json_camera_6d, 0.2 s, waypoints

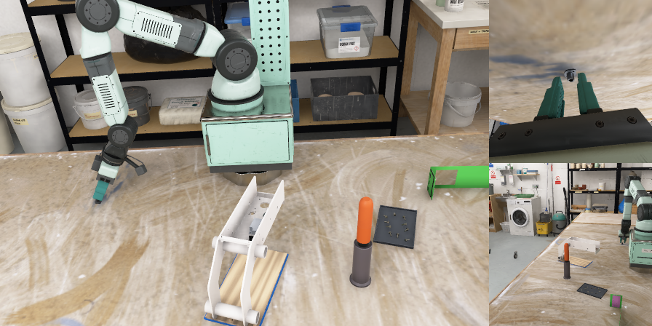R -430 87 1391, -43 78 45, 8 53 -84, 24. Camera 1579, -8 -84 -54
{"arm": {"position": [-0.430, 0.087, 1.391], "rotation": [0.900, 0.324, 0.292, 0.083, 0.530, -0.844], "gripper": 0.024}}

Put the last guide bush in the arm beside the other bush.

{"arm": {"position": [-0.428, 0.091, 1.394], "rotation": [0.900, 0.323, 0.292, 0.084, 0.530, -0.844], "gripper": 0.024}}
